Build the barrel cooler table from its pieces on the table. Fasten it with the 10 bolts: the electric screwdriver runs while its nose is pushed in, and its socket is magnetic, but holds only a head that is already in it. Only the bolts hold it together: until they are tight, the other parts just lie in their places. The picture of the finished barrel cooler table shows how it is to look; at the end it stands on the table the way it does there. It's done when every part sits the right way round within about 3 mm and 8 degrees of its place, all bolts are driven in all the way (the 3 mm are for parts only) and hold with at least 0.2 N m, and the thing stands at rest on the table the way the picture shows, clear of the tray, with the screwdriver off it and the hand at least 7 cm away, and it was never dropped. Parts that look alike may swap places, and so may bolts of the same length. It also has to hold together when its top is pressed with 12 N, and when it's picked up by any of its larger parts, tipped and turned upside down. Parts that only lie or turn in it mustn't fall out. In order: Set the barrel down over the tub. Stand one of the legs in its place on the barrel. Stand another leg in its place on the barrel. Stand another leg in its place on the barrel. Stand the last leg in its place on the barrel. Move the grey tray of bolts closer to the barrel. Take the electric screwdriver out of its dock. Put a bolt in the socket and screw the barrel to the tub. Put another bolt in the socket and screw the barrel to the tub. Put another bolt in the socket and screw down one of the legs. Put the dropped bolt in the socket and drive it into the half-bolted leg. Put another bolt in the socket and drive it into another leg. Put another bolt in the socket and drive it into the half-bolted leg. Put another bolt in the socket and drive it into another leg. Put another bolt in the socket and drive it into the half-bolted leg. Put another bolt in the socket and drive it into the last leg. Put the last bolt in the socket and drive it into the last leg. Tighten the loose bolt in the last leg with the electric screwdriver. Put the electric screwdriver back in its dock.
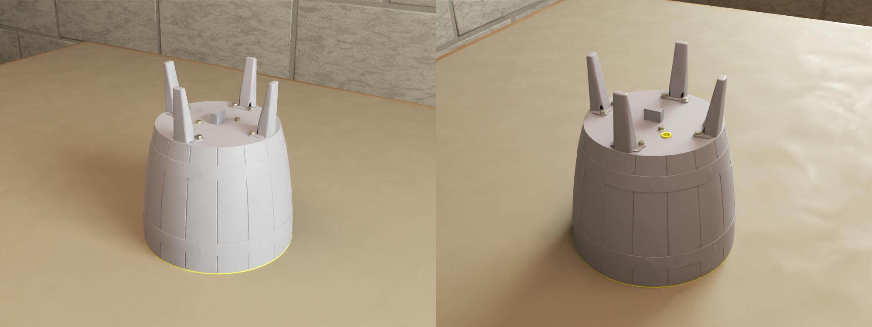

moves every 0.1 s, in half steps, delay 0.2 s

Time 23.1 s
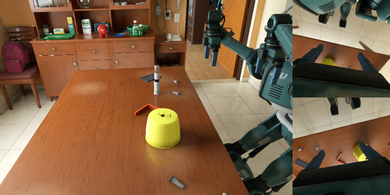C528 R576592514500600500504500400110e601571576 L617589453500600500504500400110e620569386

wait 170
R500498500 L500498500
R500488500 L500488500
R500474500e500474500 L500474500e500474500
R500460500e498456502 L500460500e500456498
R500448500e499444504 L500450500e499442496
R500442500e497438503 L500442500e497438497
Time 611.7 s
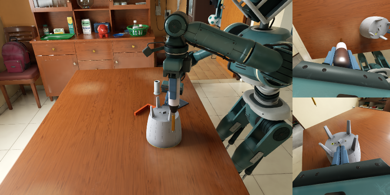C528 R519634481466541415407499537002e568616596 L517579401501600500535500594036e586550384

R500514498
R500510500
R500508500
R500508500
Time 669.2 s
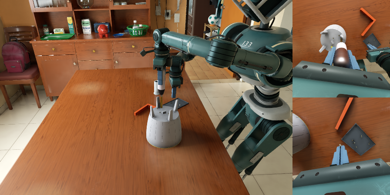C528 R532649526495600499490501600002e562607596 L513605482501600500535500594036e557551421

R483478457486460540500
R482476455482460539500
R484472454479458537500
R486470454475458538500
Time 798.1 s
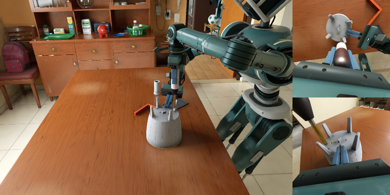C528 R519637479466541415407499537002e563606596 L526597472501600500535500594036e563547408

L471504527
L481510516
L491514506
R500508502 L496510501
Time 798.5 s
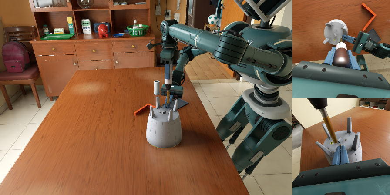C528 R519637479467541415407500536002e563607596 L520596478501600500535500594036e560546415

L498504498
L498502498
hold
L500500500
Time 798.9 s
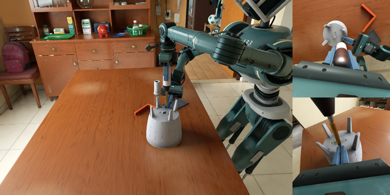C528 R519637479467541415407500536002e563606596 L519598478501600500535500594036e559547416

hold
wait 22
L500500500
L500502502500490500500
L500502502500468500500
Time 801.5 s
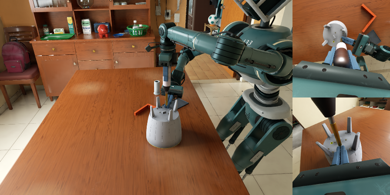C528 R519637479467541415407499536002e563606596 L519599478501600500535500594036e559548416

L500502502500448500500
L500502502500440500500
L500502502500440498500
L498502500500440498500
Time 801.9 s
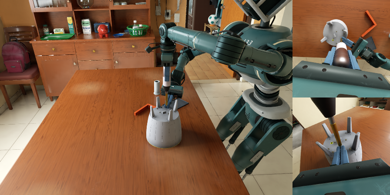C528 R519637479466541415407499536002e563606596 L519599479500600500509500600036e560547416

L498502500500440500500
L500502500500442500500
L500502500500442500500
L498502500500440500500e505486503
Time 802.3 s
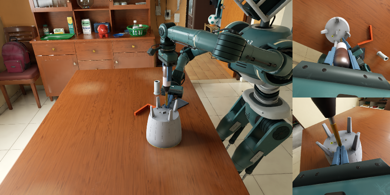C528 R519637479466541415407499537002e563606596 L519599479501600500461500592036e560545416

L498502500500440498500
L498502500500440498500
L500502502498452500500
L500502502498474500500
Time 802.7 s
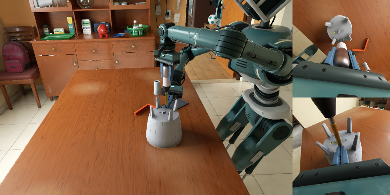C528 R519637479466541415407499536001e563606596 L518599479501600500429500571036e561543417

hold
hold
hold
hold
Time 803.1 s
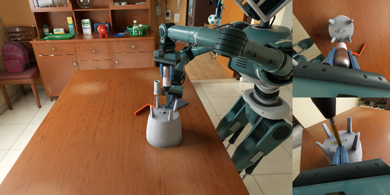C528 R519637479466541415407499536001e563606596 L519599479501600500419501558036e561542418

hold
hold
hold
hold
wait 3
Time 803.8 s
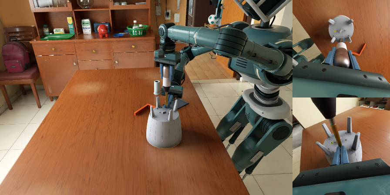C528 R519637479466541415407499536002e563606596 L519599479501600500419501558036e561542417

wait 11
L500500498500506500500
L500500498502526500500
L500500498500548500500
L500500500500558500500
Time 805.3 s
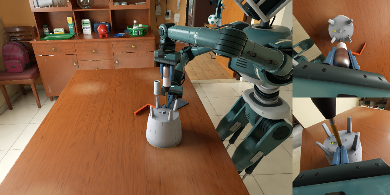C528 R519637479466541415407499537002e563606596 L519599479501600500421500561036e561542417

L500500500500560500500
L500500500500560500500
L500500498500560500500
L500500498502560500500
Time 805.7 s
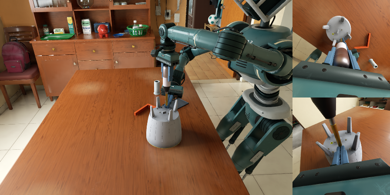C528 R519637479467541415407500536001e563606596 L519599479501600500452500588036e560544417

L500500498500560500500
L500500498500560500500
L498500498500560500500e500504500
L498498498500558500500
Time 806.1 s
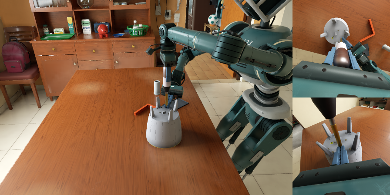C528 R519637479467541415407500536001e563606596 L519599479501600500494500600036e560546416

L498496500500554500500
L500496500500534500500
hold
hold
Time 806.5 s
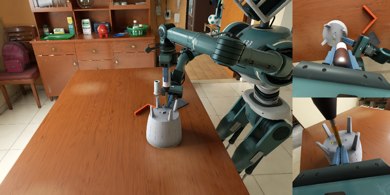C528 R519637479467541415407500537002e563607596 L518599478501600500535499594036e559548416

hold
hold
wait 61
R500510500502500500514 L500498500
R500510500502500500511
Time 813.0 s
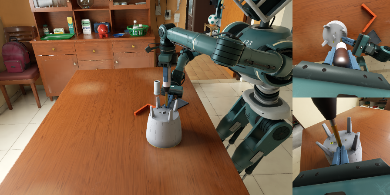C528 R519637479467541415407500536002e563607596 L518599478501600500535499594036e559548416

hold
hold
hold
hold
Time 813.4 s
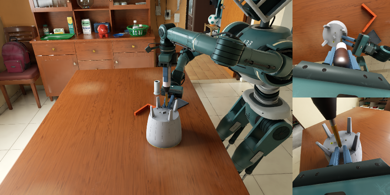C528 R519637479466540415407499536013e563607596 L518599478501600500535499594036e559548416

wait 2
R500508502
R503502505 L498496498
R504494509 L500492498
R509486523 L500488500
R514478538 L502488502
R520472555502498500500
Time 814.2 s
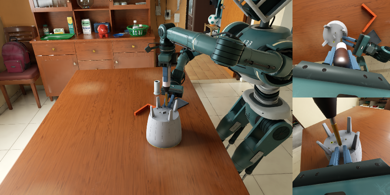C528 R519637480467541415407500536013e563606596 L518599478501600500535499594036e559548416

R524466562504498499496e519444559
R523478559514488497500
R518496553525478495500e485392528
R511512549535472492500e486420511 L497498495
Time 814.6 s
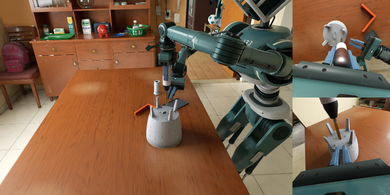C528 R524631493470546416406499533008e566594609 L519598478501600500535500594036e559547416

R514524544541466493500 L489498488
R516528544545460492500 L481498478
R514528544548460496500 L471500461
R512526545549460500500 L463500451
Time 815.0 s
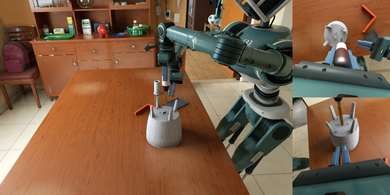C528 R527634502488566425401497513008e564583610 L517598477501600500535499594036e559547415

R510528545550460504500 L458500448
R508526547548462506500 L460500449
R504526548547462510500 L466502456
R505524550548460514500 L475504469
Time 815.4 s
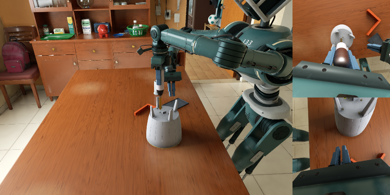C528 R529640511506587452401498483008e559577604 L509598467501600500535499594036e560549413

R503522551547460517500 L486506485
R501522551543460519500 L497508497
R499524551537458521500 L500508500
R502526555533452520500 L500508500
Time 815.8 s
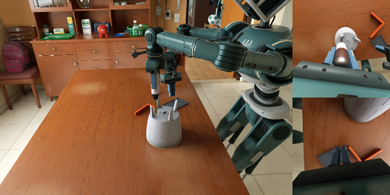C528 R530645523504599489412498452008e554570596 L505600461501600500535500594036e560551412

R504526556525448519500e504484507 L502506500
R502526557521444520500 L502504500e502500498
R502526555517444521500e516494527 L500502500
R502528555514444519500 L500506500
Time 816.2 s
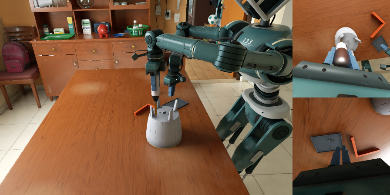C528 R530650533491599507432499426008e554568596 L505601461501600500535500594036e560551411

R496522550511444522500 L498500500
R500526549509446523500 L500504500
R500530547507448523500
R500532539504456520500e540532553
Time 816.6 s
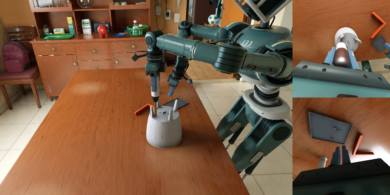C528 R530656545472596509468500405008e558568603 L505603461501600500535500594036e560552411

R501540522503472512500
R500542510501488506500
R498534502500496502500
R498520500 L500502500
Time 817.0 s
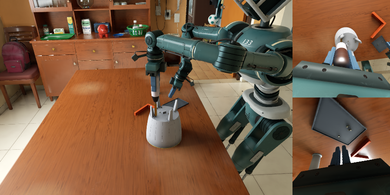C528 R530663551460592502494500400008e566573612 L505603461501600500535500594036e560552411

hold
hold
hold
hold
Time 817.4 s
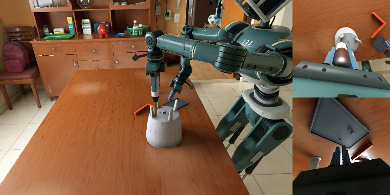C528 R530667552459591502495500400008e565576612 L505603461501600500535500594036e560552411

hold
R500500500
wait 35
R500506500 L500500500
R502516500e502518502 L500496500
R502524500 L500494500
R500526500e504528501
R500520500 L498496502
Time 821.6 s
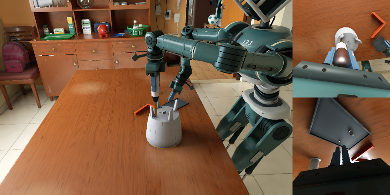C528 R530670551460591502495500400008e565579612 L505602461501600500535500594036e560552411

R500514500 L498500502
R500510500 L500504502
R502508500 L500502500
R502506502 L500500500
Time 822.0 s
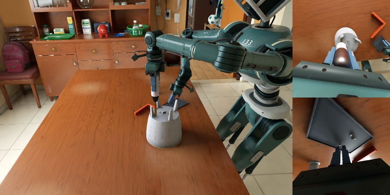C528 R530673551459591502495500400008e566582612 L504603461501600500535500594036e560552412

hold
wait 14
R502502502500500500493
hold
hold
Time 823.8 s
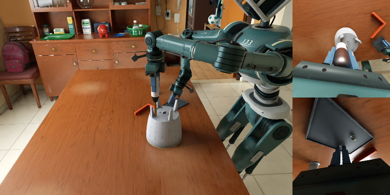C528 R530673551459591502495500400007e566582612 L504603461501600500535500594036e560552411

L502496500
hold
L500496498
L500498498
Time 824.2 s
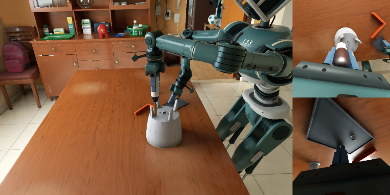C528 R530673551459591502495500400002e566582612 L504603461501600500535500594036e560552411

hold
L500500500
L500500500
L500500500
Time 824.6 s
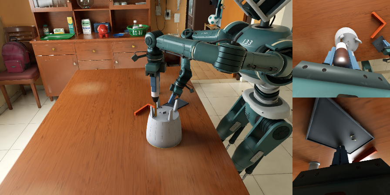C528 R530673551459591502495500400002e566582612 L504603461501600500535500594036e560552411

hold
hold
hold
hold
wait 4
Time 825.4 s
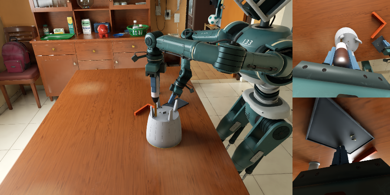C528 R530673551459591502495500400002e566582612 L504603461501600500535500594036e560552411

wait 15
L498500500
L500504500
L500508500
L502510500
L500512500
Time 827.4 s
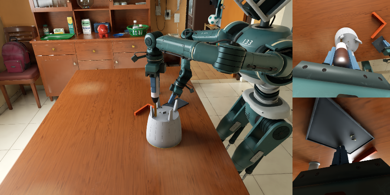C528 R530673551459591502495500400002e566582612 L504604461501600500535500594036e560553411

L500512502
hold
L498508500
L498508498
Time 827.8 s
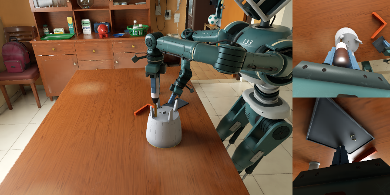C528 R530673552459591502495500400002e566582612 L504604461501600500535500594036e560553411

L499508496
hold
L502508498
L502508500
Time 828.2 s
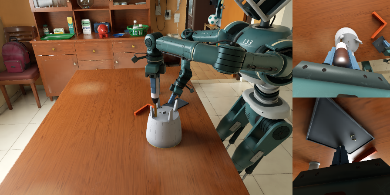C528 R530673552459591502495500400002e566582612 L504604461501600500535499594036e560553411

L502508502
hold
L500508502
hold
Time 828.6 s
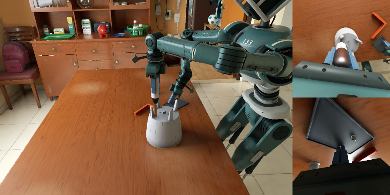C528 R530673552459591502495500400002e566582612 L504604461500600500535500594036e560553411

hold
hold
L500508500
L500506498
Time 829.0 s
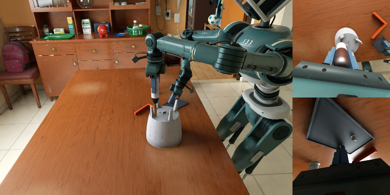C528 R530673552459591502495500400002e566582612 L504605461501600500535500594036e560553411

L500502498
L500500500
L500500500500500500500
L498500500
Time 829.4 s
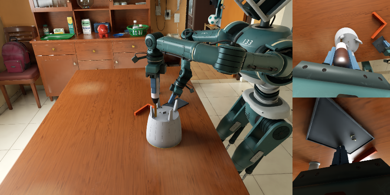C528 R530673552459591502495500400002e566582612 L504604461501600500535500594036e560553411

hold
hold
L500500500
hold
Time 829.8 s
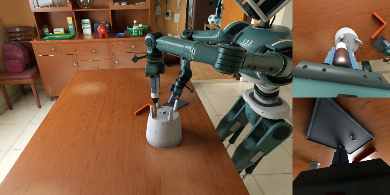C528 R530673552459591502495500400002e566582612 L504604461501600500535499594036e560553411

hold
hold
hold
hold
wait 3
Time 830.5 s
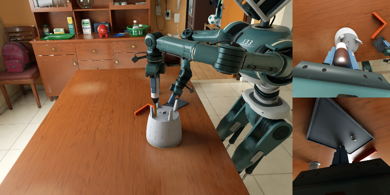C528 R530673552459591502495500400002e566582612 L504604461501600500535499594036e560553411

hold
R498500500
R500490500
R500474498500502498500
R500456492499510496500
R498448482498520492500
R497454466497534484500
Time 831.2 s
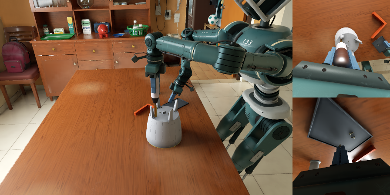C528 R530668551460592503492500400002e566580612 L504604461501600500535500594036e560553411

R496460452495548478500
R499464447493556477500
R501464447491556477500
R500464445487554478500
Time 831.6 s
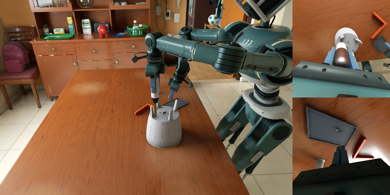C528 R530660543473596509466499406002e561577607 L504604461501600500535500594036e560553411

R500464441485554479500
R498466441484554481500
R498468441480554482500
R498468441474552483500e493502487
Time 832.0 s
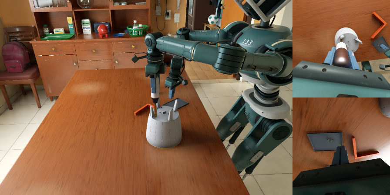C528 R530653531492599507432500427002e555577598 L504604461501600500535500594036e560553411

R495468440470550482500 Le500500500
R496468442466546483500
R494468444462544486500
R495472448459544488500
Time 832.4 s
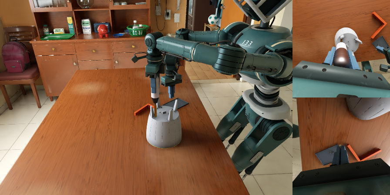C528 R529645519505599488410499457002e553577594 L504604461501600500535500594036e560553411

R491470447459544490500
R490468445458544495500
R492466444459544499500
R491466447458544503500
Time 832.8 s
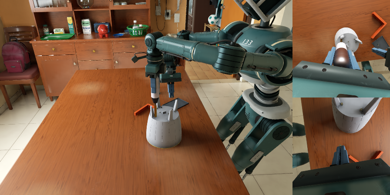C528 R528639507504591459401499489002e556581598 L504604461501600500535500594036e560553411

R488466445458542505500
R483472442460540506500
R481478441466536505500
R482492445476524503500
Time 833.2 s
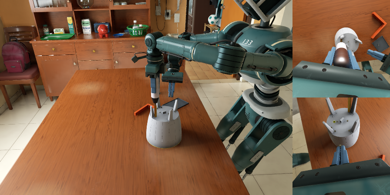C528 R525632496485575435402498521002e559585602 L504604461501600500535500594036e560553411

R481508449488514503500
R482518455
R485522460
R490522472
